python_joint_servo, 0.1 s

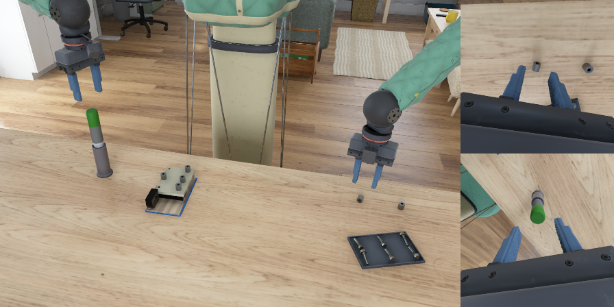R joints 84 63 -104 130 -106 77 -1, 557 -266 266, 0 0 -100, 94 -34 0, 56. L joints 75 77 -120 119 58 -51 40, 494 468 63, 6 -2 -100, 25 97 0, 39. Torso joints 851. Base. Camera 1413 334 721, -81 -21 -55, -24 97 0
right.servo_j([1.463, 1.099, -1.824, 2.273, -1.842, 1.337, -0.009])
right.gripper.move(0.056)
left.servo_j([1.303, 1.349, -2.095, 2.080, 1.007, -0.890, 0.696])
left.gripper.move(0.039)
torso.move(0.851)
base.move(0.000, 0.000, 0.000)

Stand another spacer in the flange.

left.servo_j([1.244, 1.385, -2.083, 2.104, 0.795, -0.759, 0.818])
left.gripper.move(0.032)
